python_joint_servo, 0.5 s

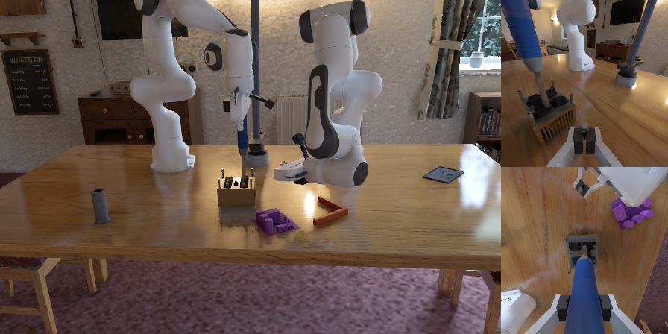R joints 18 -5 28 133 3 51 -47, 404 -3 268, -1 0 -100, 100 0 -1, 32. L joints 25 31 -18 128 62 101 15, 401 135 130, -64 -76 -14, -77 64 0, 3. Camera 1678 177 585, -93 -12 -34, -11 99 -4
right.servo_j([0.312, -0.083, 0.485, 2.330, 0.060, 0.890, -0.814])
right.gripper.move(0.032)
left.servo_j([0.442, 0.547, -0.315, 2.228, 1.081, 1.761, 0.259])
left.gripper.move(0.003)

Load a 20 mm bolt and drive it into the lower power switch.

right.servo_j([0.293, -0.035, 0.467, 2.249, 0.025, 0.928, -0.826])
right.gripper.move(0.000)
left.gripper.move(0.000)
